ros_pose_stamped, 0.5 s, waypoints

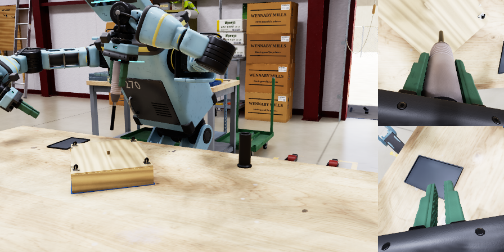R 506 -165 899, -65 42 -63, 62 77 -13, 11. L 436 220 1038, 9 -13 -99, -2 -99 13, 33. Base. Camera 1254 1145 1168, -77 -60 -22, -61 79 -1
right_pose: {position: {x: 0.5062, y: -0.1649, z: 0.8994}, orientation: {x: -0.326, y: -0.841, z: -0.088, w: 0.422}}
right_gripper: {position: 0.0106}
left_pose: {position: {x: 0.4358, y: 0.2199, z: 1.0377}, orientation: {x: 0.997, y: -0.005, z: 0.047, w: 0.064}}
left_gripper: {position: 0.0332}
base: {forward: 0.0000, left: 0.0000, turn_left: 0.000}

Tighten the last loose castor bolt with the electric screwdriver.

right_pose: {position: {x: 0.5062, y: -0.1651, z: 0.8994}, orientation: {x: -0.326, y: -0.841, z: -0.088, w: 0.422}}
left_pose: {position: {x: 0.4910, y: 0.3587, z: 1.0279}, orientation: {x: 1.000, y: -0.007, z: 0.011, w: -0.009}}
left_gripper: {position: 0.0006}
